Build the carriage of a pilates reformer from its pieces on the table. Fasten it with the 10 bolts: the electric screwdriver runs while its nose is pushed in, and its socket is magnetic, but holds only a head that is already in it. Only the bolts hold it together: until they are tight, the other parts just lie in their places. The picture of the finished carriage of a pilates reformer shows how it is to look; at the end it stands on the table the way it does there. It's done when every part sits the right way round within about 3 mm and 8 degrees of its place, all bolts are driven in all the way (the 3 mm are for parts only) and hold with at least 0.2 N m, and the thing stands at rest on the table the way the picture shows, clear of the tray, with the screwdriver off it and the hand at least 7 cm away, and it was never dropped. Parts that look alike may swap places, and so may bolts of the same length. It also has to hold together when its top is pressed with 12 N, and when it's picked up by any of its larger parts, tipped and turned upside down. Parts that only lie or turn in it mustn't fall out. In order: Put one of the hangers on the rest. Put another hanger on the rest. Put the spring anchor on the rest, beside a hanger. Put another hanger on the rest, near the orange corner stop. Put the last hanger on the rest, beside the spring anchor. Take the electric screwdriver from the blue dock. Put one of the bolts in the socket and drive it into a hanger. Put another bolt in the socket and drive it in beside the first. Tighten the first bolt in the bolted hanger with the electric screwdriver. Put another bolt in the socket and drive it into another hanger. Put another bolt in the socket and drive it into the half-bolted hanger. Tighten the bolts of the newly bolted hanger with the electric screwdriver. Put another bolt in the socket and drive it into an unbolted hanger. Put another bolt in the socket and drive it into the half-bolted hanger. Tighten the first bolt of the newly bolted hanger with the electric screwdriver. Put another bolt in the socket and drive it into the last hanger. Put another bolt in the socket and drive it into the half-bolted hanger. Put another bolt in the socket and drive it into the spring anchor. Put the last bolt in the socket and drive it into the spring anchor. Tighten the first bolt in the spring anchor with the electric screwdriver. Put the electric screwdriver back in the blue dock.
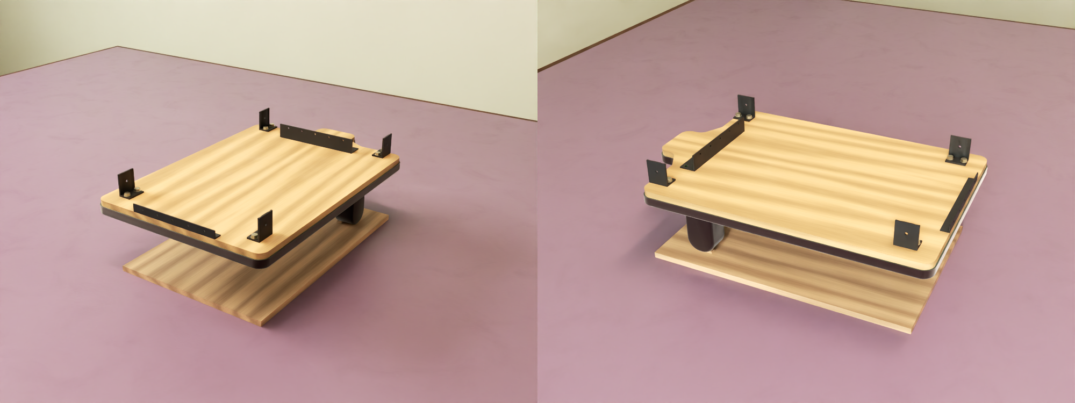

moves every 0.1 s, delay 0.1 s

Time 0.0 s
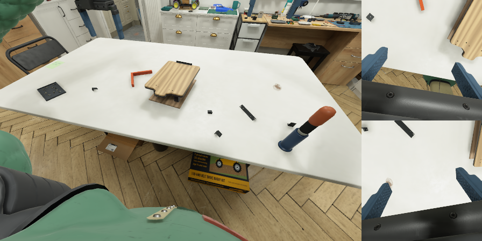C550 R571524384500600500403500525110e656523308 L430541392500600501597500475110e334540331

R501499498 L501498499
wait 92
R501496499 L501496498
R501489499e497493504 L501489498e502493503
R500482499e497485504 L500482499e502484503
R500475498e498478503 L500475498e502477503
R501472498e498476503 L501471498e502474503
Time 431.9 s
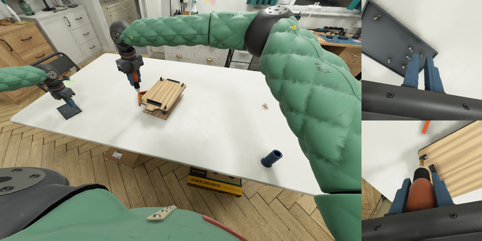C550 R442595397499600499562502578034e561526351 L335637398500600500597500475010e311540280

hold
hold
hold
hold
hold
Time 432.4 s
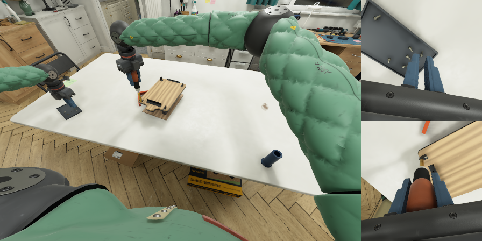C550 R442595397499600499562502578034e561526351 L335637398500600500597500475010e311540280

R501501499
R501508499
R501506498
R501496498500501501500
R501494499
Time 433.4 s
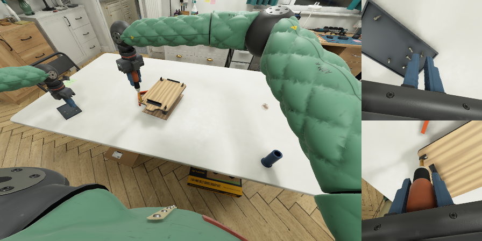C550 R442595397499600499565502576034e562526351 L335637398500600500597500475010e311540280

R500496499500503500500
hold
hold
hold
hold
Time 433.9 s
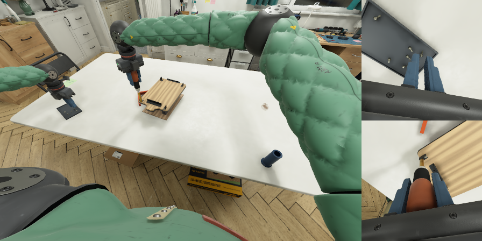C550 R442595397499600498568502573034e561526351 L335637398500600500597500475010e311540280

hold
hold
R501502499
R501508499
R501503499
R501495499500501500500
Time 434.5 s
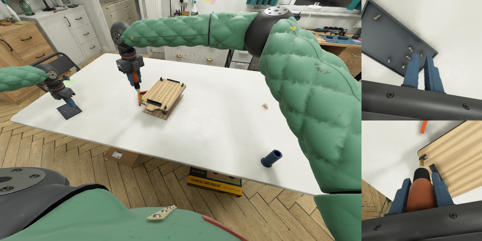C550 R442596397499600498568502573034e561526352 L335637398500600500597500475010e311540281

R501500499500500500500
hold
hold
hold
hold
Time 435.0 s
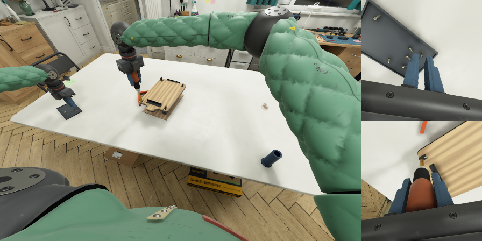C550 R442596397499600498568502573034e561526351 L335638399500600500597500475010e311540281

hold
hold
R500499499
R500495498
R501492498
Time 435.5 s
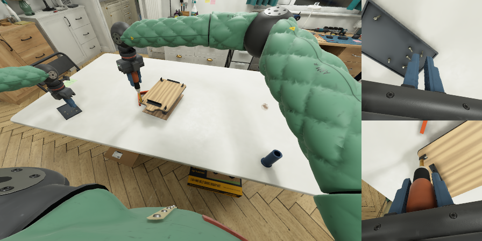C550 R442596397499600498568502573034e561526351 L335638399500600500597500475010e311540281

R501492498500499501500
R501492498500498501500
R501495498500499500500
R501496499500501500500
R500496500
